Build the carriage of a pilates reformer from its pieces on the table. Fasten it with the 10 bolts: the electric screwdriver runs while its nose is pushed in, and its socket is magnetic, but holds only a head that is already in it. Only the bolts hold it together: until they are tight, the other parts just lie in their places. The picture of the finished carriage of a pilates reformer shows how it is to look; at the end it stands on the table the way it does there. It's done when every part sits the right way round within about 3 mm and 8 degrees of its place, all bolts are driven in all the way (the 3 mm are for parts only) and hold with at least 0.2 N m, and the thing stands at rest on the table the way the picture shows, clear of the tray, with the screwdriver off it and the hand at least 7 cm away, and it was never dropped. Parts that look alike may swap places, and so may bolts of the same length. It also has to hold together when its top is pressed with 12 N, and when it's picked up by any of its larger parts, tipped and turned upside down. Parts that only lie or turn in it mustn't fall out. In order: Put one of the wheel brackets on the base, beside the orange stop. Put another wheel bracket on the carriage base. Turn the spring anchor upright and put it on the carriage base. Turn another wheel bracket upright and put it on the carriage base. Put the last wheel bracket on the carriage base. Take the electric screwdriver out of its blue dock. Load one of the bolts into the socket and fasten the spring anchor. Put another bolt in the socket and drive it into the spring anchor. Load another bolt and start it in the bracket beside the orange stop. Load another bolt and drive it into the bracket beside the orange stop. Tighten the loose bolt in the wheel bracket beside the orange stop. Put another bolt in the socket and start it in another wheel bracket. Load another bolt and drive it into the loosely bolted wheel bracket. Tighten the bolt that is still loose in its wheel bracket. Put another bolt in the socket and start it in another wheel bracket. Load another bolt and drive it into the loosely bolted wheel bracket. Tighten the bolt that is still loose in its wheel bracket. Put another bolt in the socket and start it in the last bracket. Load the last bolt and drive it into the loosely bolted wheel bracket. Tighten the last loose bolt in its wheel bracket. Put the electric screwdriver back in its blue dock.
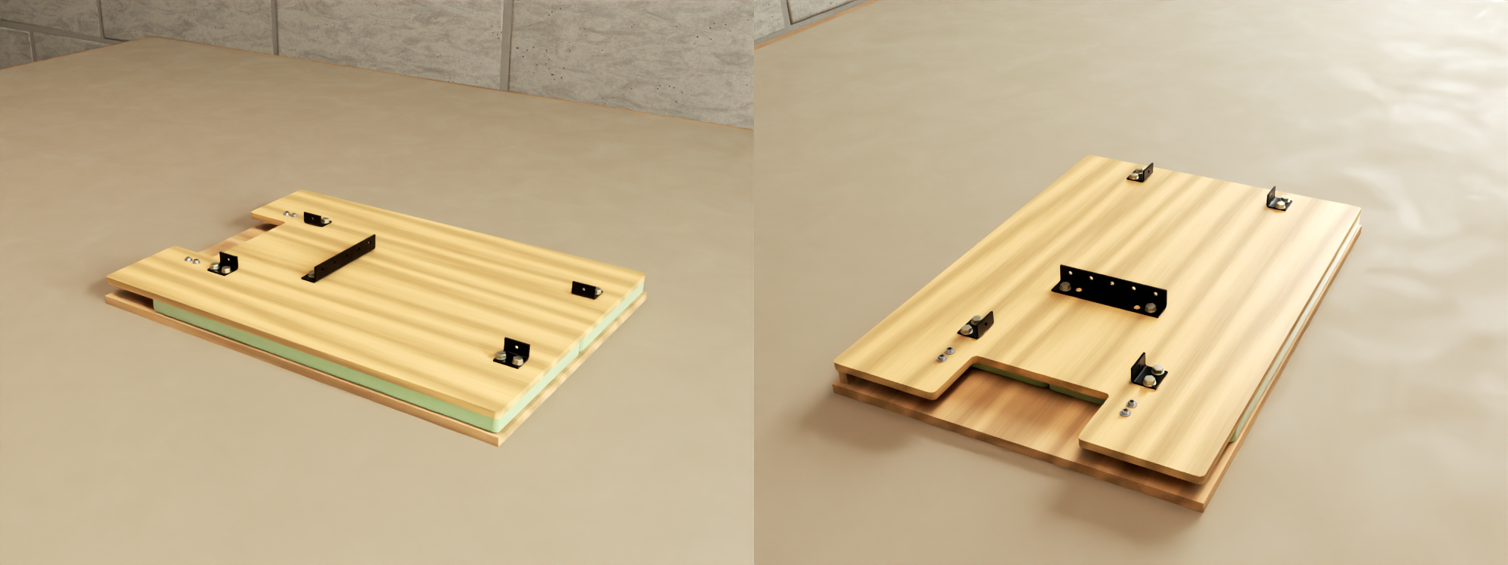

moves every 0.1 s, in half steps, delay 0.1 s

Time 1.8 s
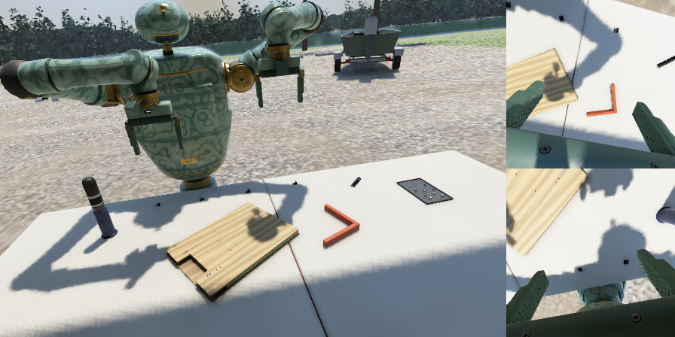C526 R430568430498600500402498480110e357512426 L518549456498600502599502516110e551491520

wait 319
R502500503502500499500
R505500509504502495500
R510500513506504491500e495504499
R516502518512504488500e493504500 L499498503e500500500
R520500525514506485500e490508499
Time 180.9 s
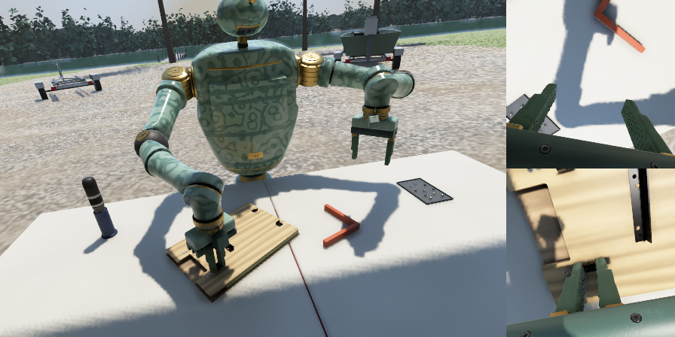C526 R469628374500600502570498572015e423564431 L579590433500600498421501561081e621548491

hold
hold
hold
hold
hold
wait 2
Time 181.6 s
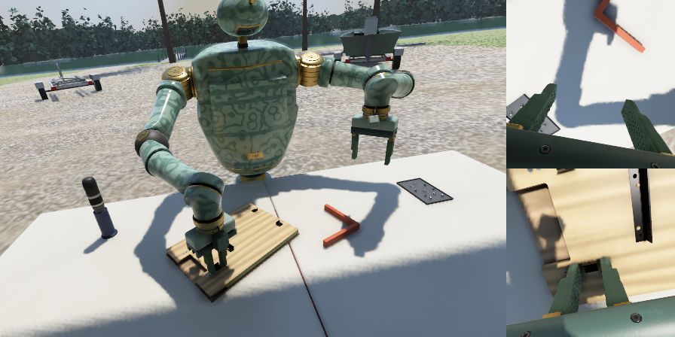C526 R469628374500600502570499572025e424564431 L579590433500600498421501561081e621548491

hold
hold
hold
hold
hold
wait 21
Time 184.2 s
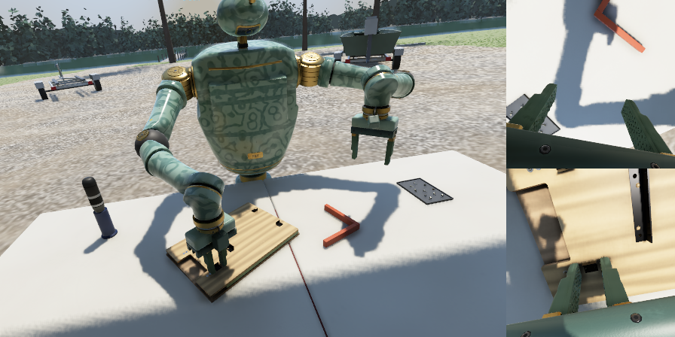C526 R469628374500600502570499572025e424564431 L579590433500600498421501561081e621548491

hold
hold
hold
hold
hold
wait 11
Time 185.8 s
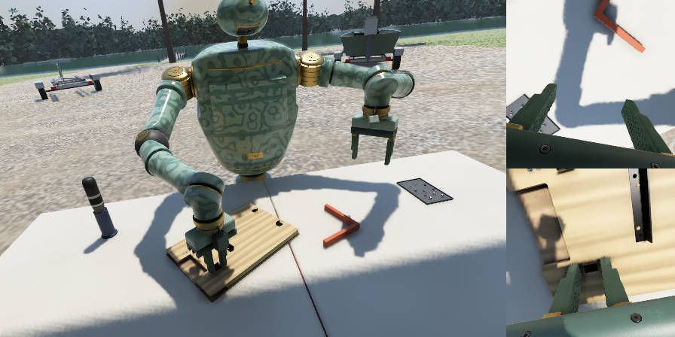C526 R469628374500600502570499572025e424564431 L579590433500600498421501561081e621548491

hold
hold
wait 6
R499502503
R498498501 L510498501500496500500
R498490501 L525498503500492500504
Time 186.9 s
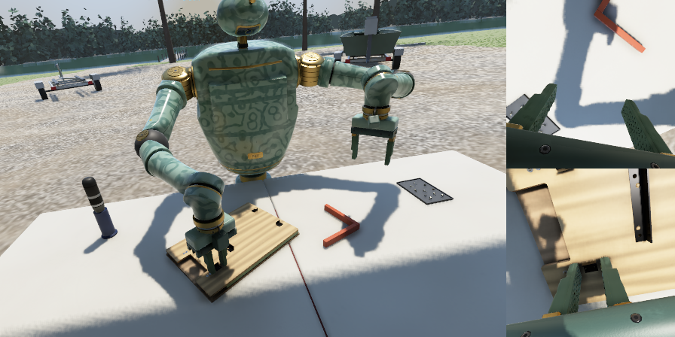C526 R469628374500600502570499572025e423564431 L580590433500600498421501561081e621548491

R493478504500506500500 L549498503500488500500
R486468508500514500504 L569498503500482500506
R470462516500526500500 L585496502500478500500
R453460523502540499503 L594496504500474500504
R438460533502554499500 L595496506499472498500
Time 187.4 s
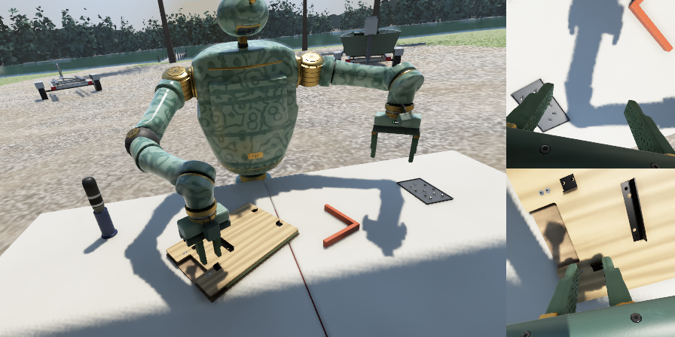C526 R464620376501600501580499560033e417562431 L597590434499600498412500547092e624546498

R428460539500562500504 L593498507499472498504
R420460541501566502500 L595500506499474498500
R418460542503568501505 L593502502499474498503
R417460541502570499500 L588500503500476500500
R418458538502568499504 L575498504500478500500
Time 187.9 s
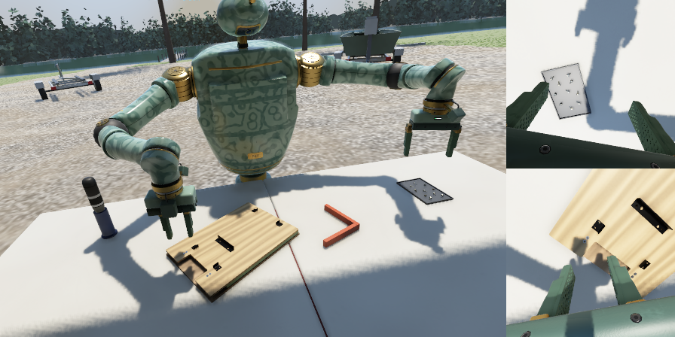C526 R443610387501600500600499505042e394555437 L623590434500600498403500523099e627543506

R419458540503568501500 L554496505501484497500
R420458541503568501504 L533498504501492497500
R417460541502568499500 L514500501499496498500
R415462542500570500504 L503500501499498498504
R417462541501570502500 L498498501
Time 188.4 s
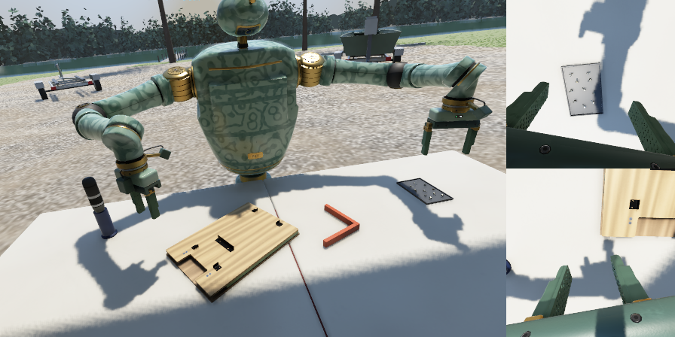C526 R420599398502600498583498445054e374545450 L633590435500600498401501513102e627543506

R417462541503568501504 L500498500500500500497
R420460541502568499500
R418460542502568499504
R415458542501568502500
R415458542501568502504
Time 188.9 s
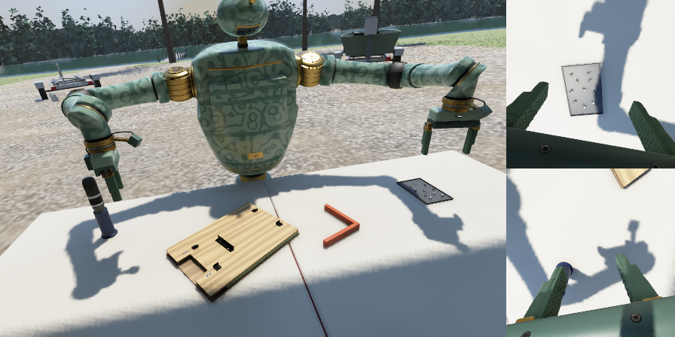C526 R398588410501600498533498406062e360537469 L633590435501600498401501513100e627543506

R417458541503570501500
R419460540503568501504
R426464536500562500500
R437470531500552500500
R453478523501538502500
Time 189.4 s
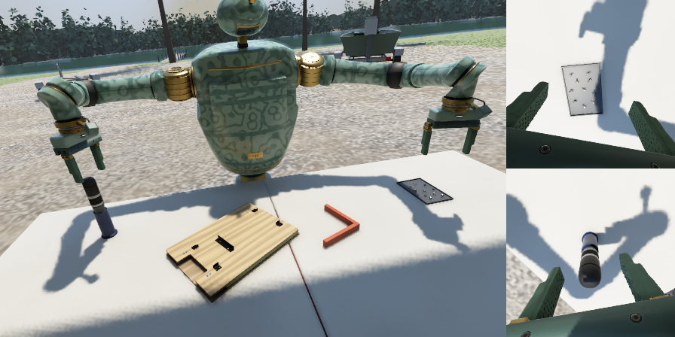C526 R377578422499600498473498404070e354531487 L633590435501600498401501513100e627543506

R471488513501524502500
R487494506
hold
R498498501500500500500
hold
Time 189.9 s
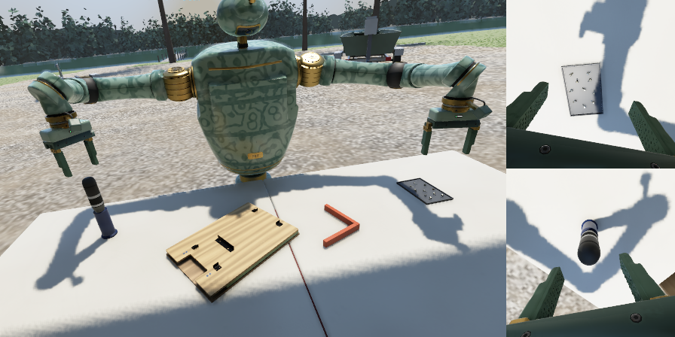C526 R372575425498600498459498409070e354530492 L633590435501600498401501513100e627543506

R500500500
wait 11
R501504502
R499510503
R499524503
R504538502
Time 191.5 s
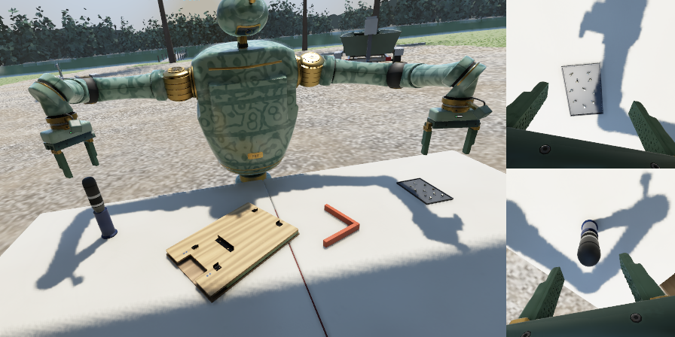C526 R372576425498600498459498409070e354530492 L633590435501600498401501513100e627543506

R505550504
R502556503
R499556503
R498552501
R500542500
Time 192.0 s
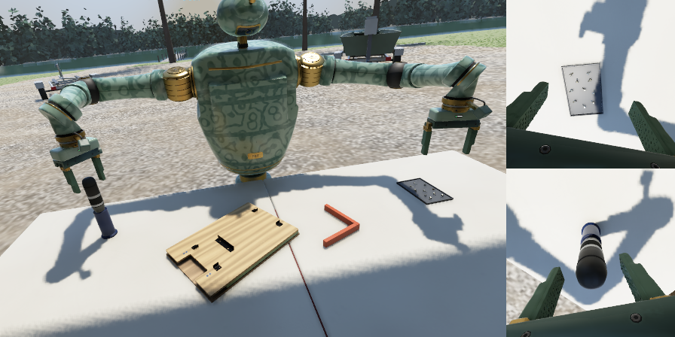C526 R373590425498600499459498409070e354530493 L633590435501600498401501513100e627543506

R500532500
R500520500
R501512502
R501506502
hold
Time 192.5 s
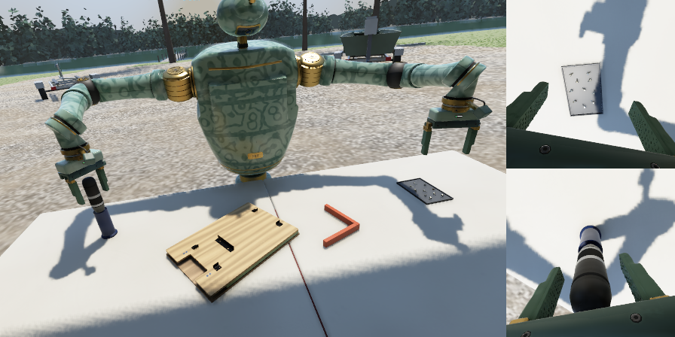C526 R373598425498600499459498409070e354531492 L633590435501600498401501513100e627543506

hold
R500498500500500500460
R500498500500500500460
R500498500500500500460
R501500502500500500465
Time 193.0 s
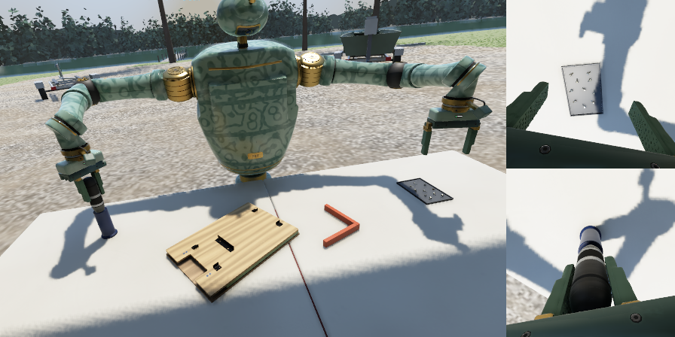C526 R373598425498600498459498409036e354531492 L633590435501600498401501513100e627543506

hold
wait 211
L499500503500498500503
L500504504500490500500
L501508506500474500488
L501514513500452500500
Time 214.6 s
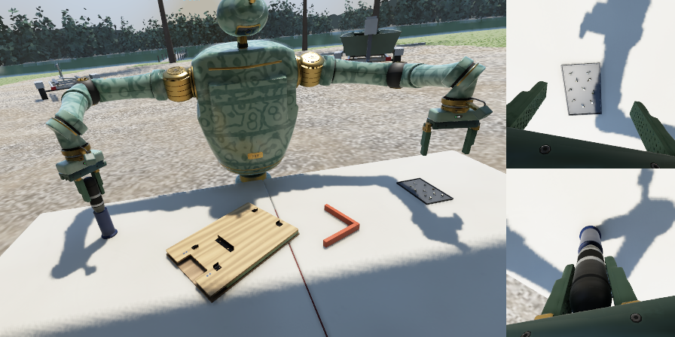C526 R373598425498600498459498409036e354531492 L633590435501600498400501507103e627543507

L501520521502430499480
L500524523503412501500
L501528525501402502491
L501530525501396502500
L499530526501396502491
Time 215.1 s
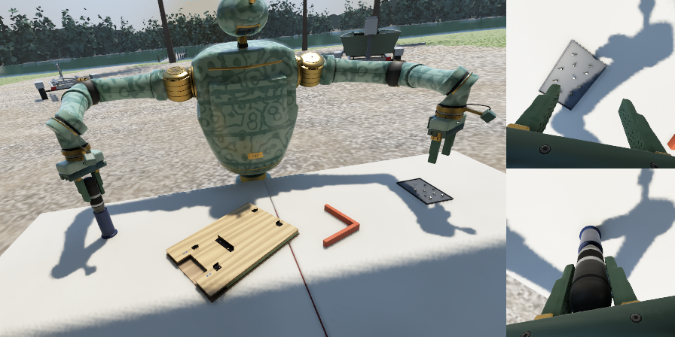C526 R373598425498600498459498409036e354531492 L634597441501600501424501435073e628542512

L501530525501396502500
L504528526502394503491
L502528527500394504500
L502528527499394503491
L501530525499394503500
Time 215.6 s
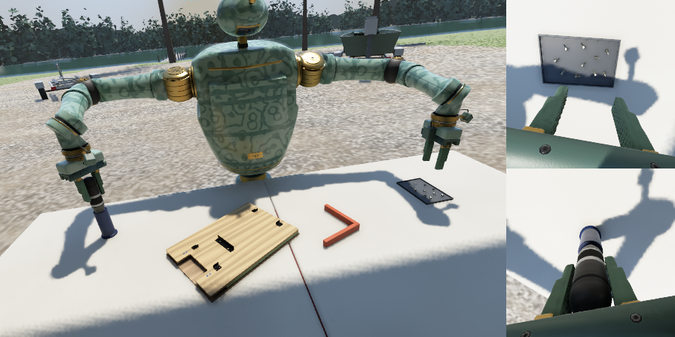C526 R373598425498600498459498409036e354531492 L634605447497600501513501401046e629540519

L503530524499394503491
L503530524498394501500
L502530527498394501491
L502528527498396501500
L506528525498396501491
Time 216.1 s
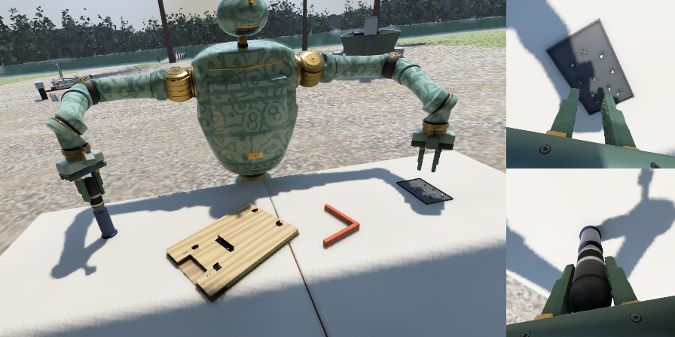C526 R373598425498600498459497409036e354531492 L635614454497600497591501458028e629537526

L504530526498394501500
L503530524498396501493
L504526521497406499500
L505522520497420499500
L502514515497442499500
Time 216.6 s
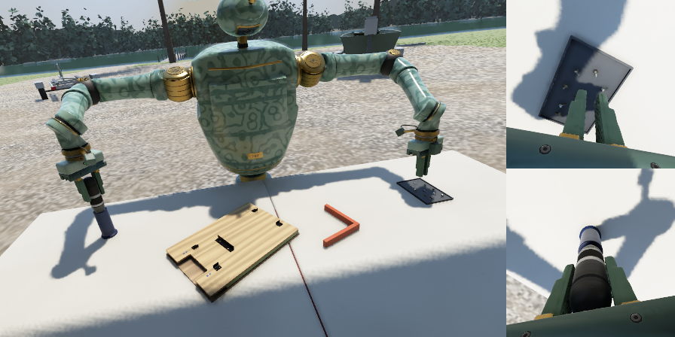C526 R373598425498600498459497409036e354531492 L637622460502600494587501548013e629535529

L501508509500464500500
L501504506500482500500
L501502502500494500503
hold
L500498500500502500494
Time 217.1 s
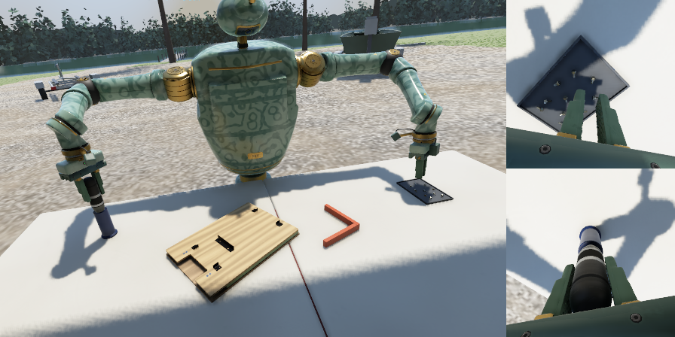C526 R373598425498600498459497409036e354531492 L637624462503600494573502568016e628534530

hold
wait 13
L500502500
L500508500
L500514500
L500522500
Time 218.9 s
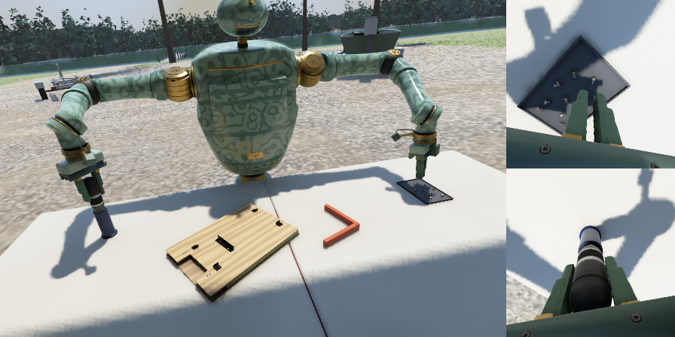C526 R373598425498600498459497409036e354531492 L637624462503600494574501568009e628535529

L500526500
L501526502
L501522502
L499516503
L500512500
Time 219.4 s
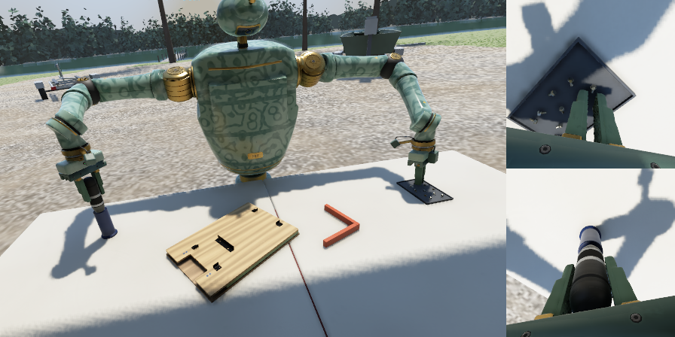C526 R373598425498600498459497409036e354531492 L637631462503600494574501567009e629538527

L500506500
L500504500
hold
hold
hold
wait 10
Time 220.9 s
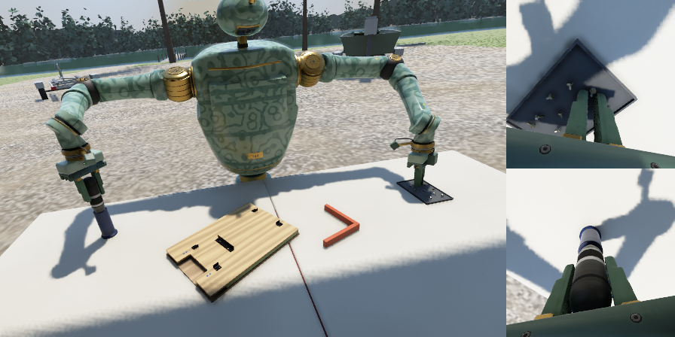C526 R373598425498600498459497409036e354531492 L637632462503600494574501568009e629538527

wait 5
L500502500500500500497
hold
hold
hold
R500500500502500499500 L500502500498500501497
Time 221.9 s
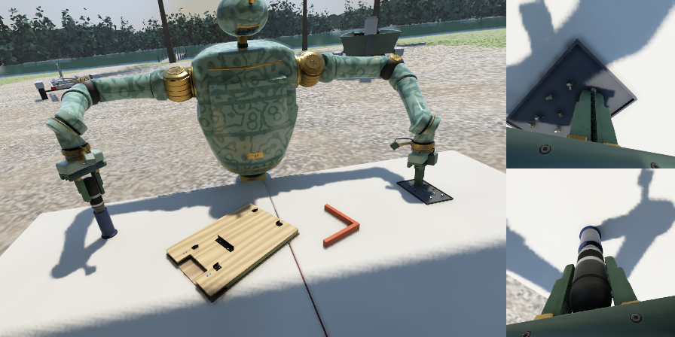C526 R373598425498600498459497409036e354531492 L637632462503600494574501568003e629538527

hold
hold
R501500502 L500502500500500500508
hold
hold
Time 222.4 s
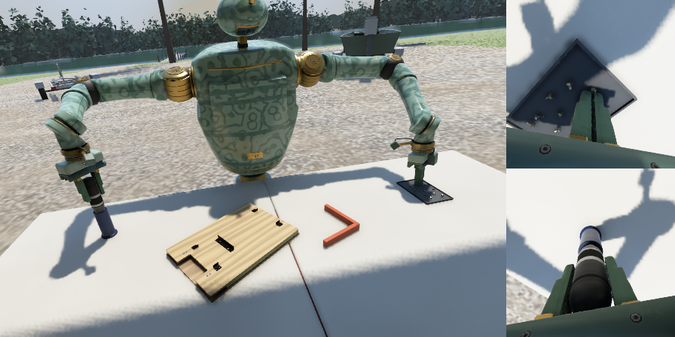C526 R373598425498600498459498409036e354531492 L637632462503600494574502567002e629538527

hold
hold
hold
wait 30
L500500500500500500490
R500496500 L500496500
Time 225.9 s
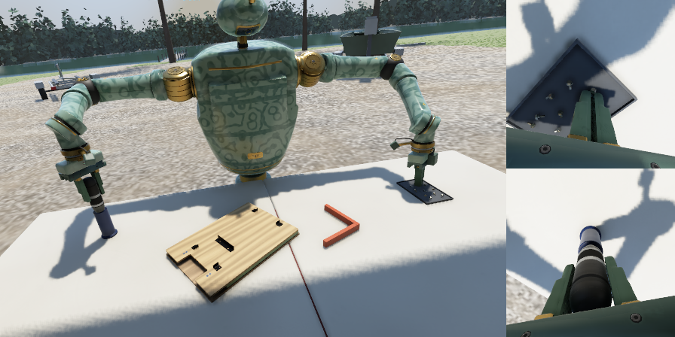C526 R373598425498600498459498409036e354531492 L637632462503600494574502568003e629538527

R498490501 L499488498
R498476501 L496478500
R500462500 L488472500503498501500
R500442500 L471472499506494506500
R499428498 L453478496511488510500
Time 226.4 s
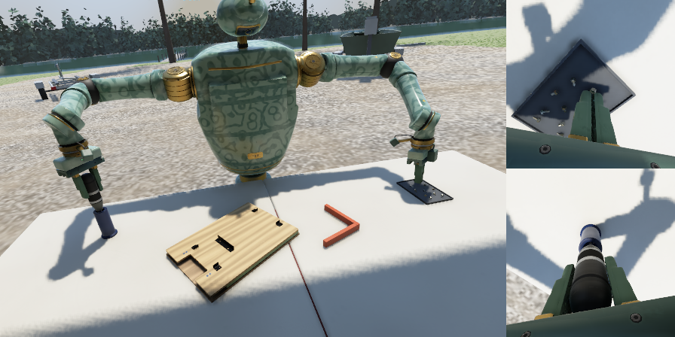C526 R372594425499600499459498409036e354530492 L636628462503600495573501568002e629537528

R500416500 L430488493515482517500
R505414501 L413496492518480522500
R518424503 L403498491519478524500
R533444504 L399498491519476524500
R554464507 L395498489517476525500
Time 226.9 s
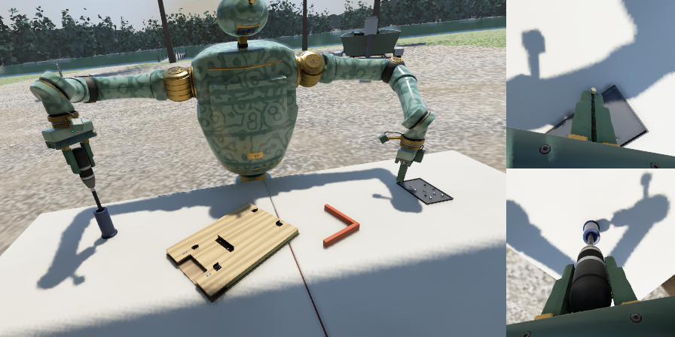C526 R374574425499600499459498409036e354529492 L616625460487599508561502579002e628542523

R569482510 L398500487516478526500
R580496512 L398498487514478527500
R588502514 L396498486512476528500
R590504513 L398498487510476529500
R592504512 L397498488510478529500
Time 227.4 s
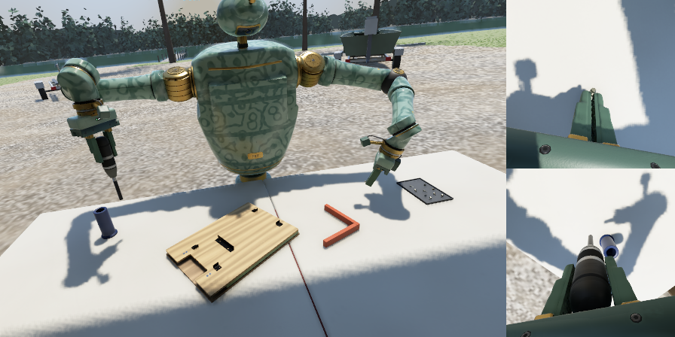C526 R393570428498600499459498409036e355531485 L588625457462591516542501591002e627551514

R596506512 L396500486509478530500
R596506512e525512433 L396500486509476530500
R594504513 L399498484506476529500
R591502515 L400496481504476530500
R591504515 L401498480504476530500
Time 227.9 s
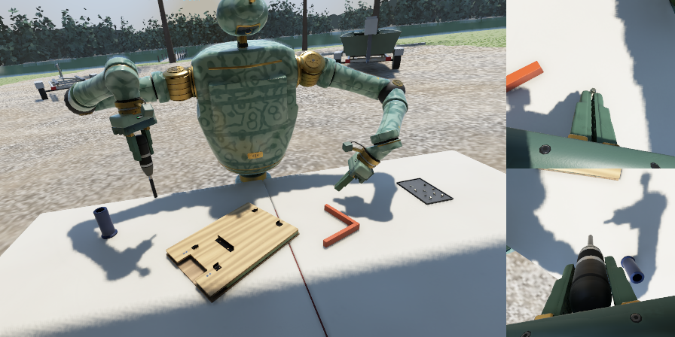C526 R419571431498600499459498409036e361534467 L559624453436576513521501598002e623559508

R591506515 L403498482501476529500
R594506516 L402494485500476531500e484536493
R595504518 L402490485500474531500
R594504516 L401490480497474530500
R591504515 L405492478496476528500
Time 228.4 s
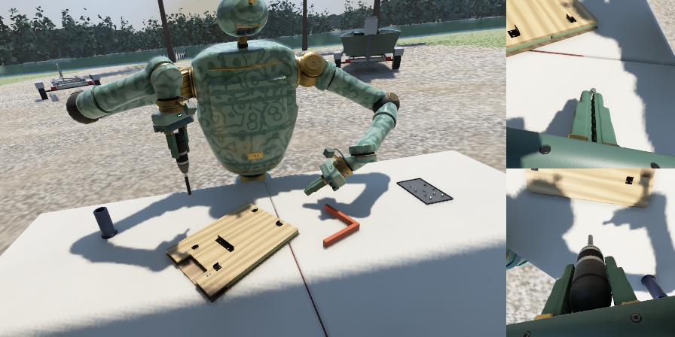C526 R444574435498600499459498409036e376536446 L532623448416555499498500600002e618570504

R594504516 L413494480495478526500
R597504514 L427496483495480522500
R593504511 L451498488495486515500
R592504510e594502462 L468500494496492509500
R592504510 L485500498
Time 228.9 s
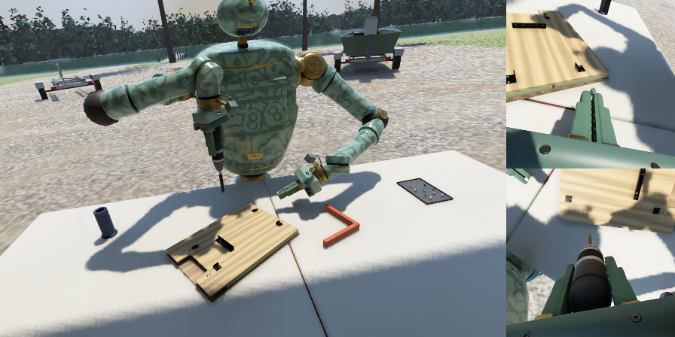C526 R469575438498600499459498409036e400534430 L510621443408535482481500598002e609582504

R592506512
R592506512e592506482 L503500501500498500500
R590506513
R581508514
R571508513 L498498501
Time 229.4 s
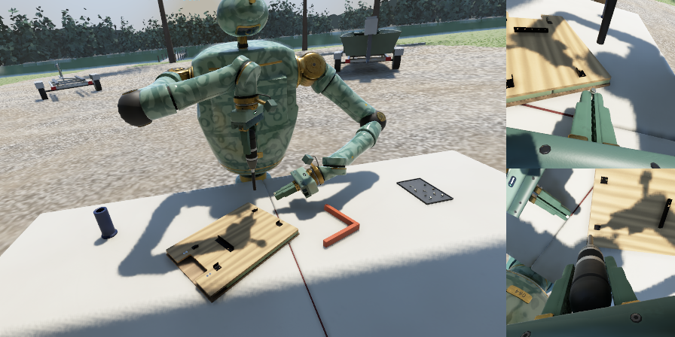C526 R494578441498600499459498409036e426535424 L508621443408533479478500598002e608584504

R556508511e555512502
R540506508
R524504504
R511500503
R504498502
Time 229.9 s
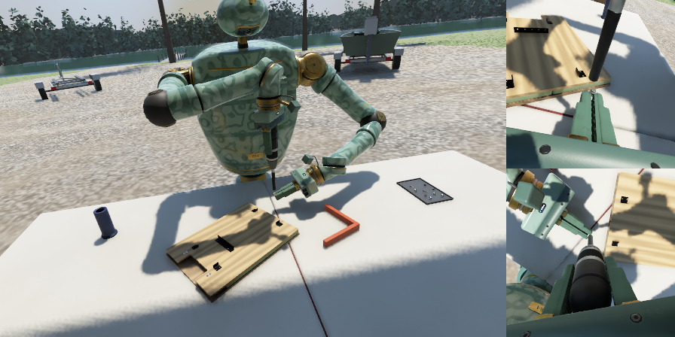C526 R508580443498600498459498409036e439537424 L508621443408533479478501598002e608584504

hold
R500498500
hold
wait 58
R499500503
R496504505
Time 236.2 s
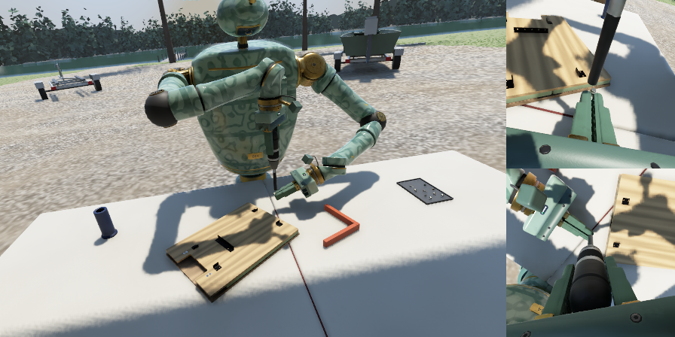C526 R508581443499600498459498409036e440537424 L508621443408533479478501598002e608584504

R495508503
R495508503
R496508505
R498504504
R498502504 L501498502
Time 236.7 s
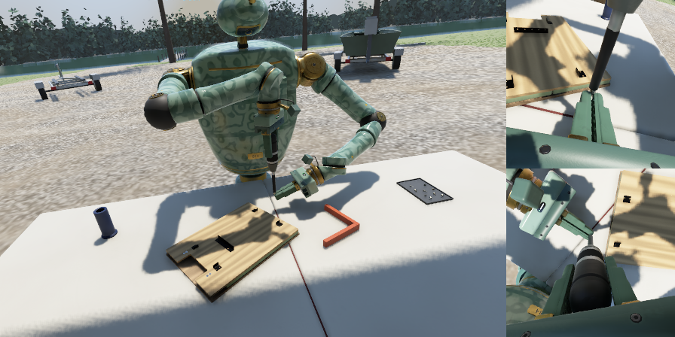C526 R507583444499600498459498409036e439539424 L508621443408533479478501598002e608584504

R499502503
hold
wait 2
R499500503
R498500504
R497500502
